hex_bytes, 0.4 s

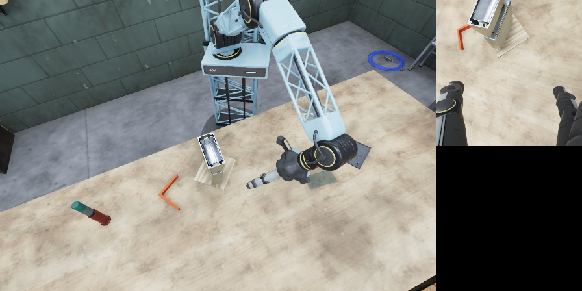R 120 723 360, -47 85 23, 77 27 58, 152, tips 0 -93 176, 30 124 157, 0 90 178, -30 124 157. Base. Camera 970, -8 82 56, 100 10 0

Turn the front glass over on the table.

68DC3F7FB6A667291C000800800800800800800800800800800800800800800800
